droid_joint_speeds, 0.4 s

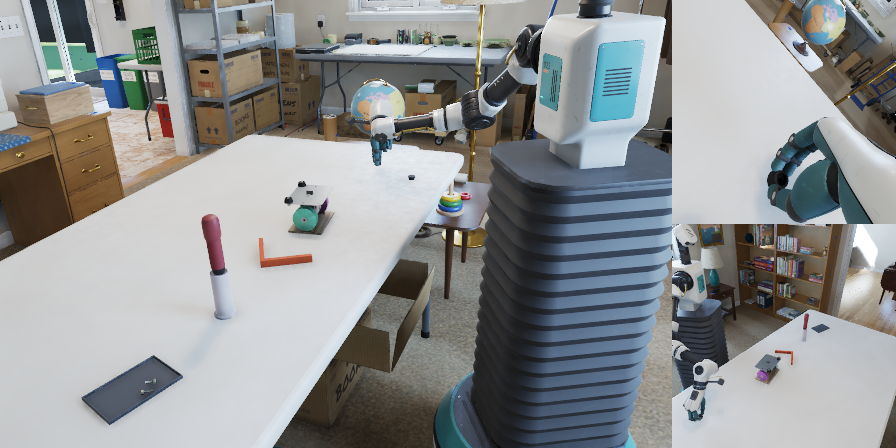R joints 8 50 65 13 -77 90, 329 -711 49, 1 0 -100, -19 -98 0, 14, tips 15 31 124, 23 58 125, 6 61 126, -10 43 56, -22 42 51. Torso joints 357. Base. Camera 646 1118 682, -8 -90 -43, -99 11 -4

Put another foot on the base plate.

[0.24, -0.11, 0.23, -0.04, 0.05, -0.53, 0.99, 0.000, 0.000, 0.000, 0.000, 0.000, 0.000, 0.000, 0.000, 0.000, 0.000, 0.000, 0.000, 0.000, 0.000, 0.000, 0.000, 0.000, 0.000, 0.000]
